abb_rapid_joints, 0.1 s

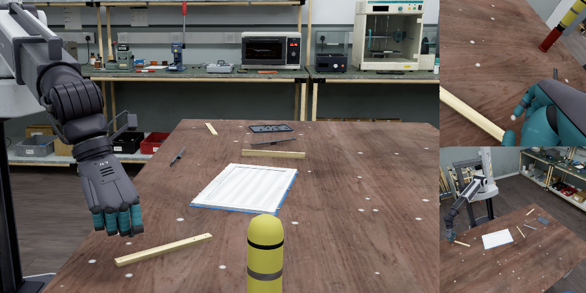R joints 53 79 139 9 -54 -4, 490 -518 817, -2 23 -97, 63 -76 -19, 9, tips 18 28 104, 18 68 105, 6 36 86, -9 32 78, -18 32 69. Torso joints 645. Base. Camera 718 -1244 1165, -9 96 -26, 100 9 0
MoveAbsJ [53.3,79.4,139.2,9.1,-53.6,-3.7], vmax, fine, tool0;
g_MoveTo 9.1;
Set_thumb [17.7,27.7,104.0];
Set_index [17.6,67.5,105.2];
Set_middle [6.4,36.0,86.2];
Set_ring [-8.5,31.7,77.7];
Set_little [-17.8,32.3,68.9];
Set_torso [645.0];
Set_base [0.0,0.0,0.0];

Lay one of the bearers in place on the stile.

MoveAbsJ [54.3,78.5,145.2,10.0,-54.3,-5.0], vmax, fine, tool0;
g_MoveTo 10.1;
Set_thumb [17.7,26.9,104.2];
Set_index [18.0,68.5,105.2];
Set_middle [6.3,36.4,86.6];
Set_ring [-8.5,31.8,77.7];
Set_little [-17.7,32.1,70.7];
Set_base [0.1,-0.1,0.0];
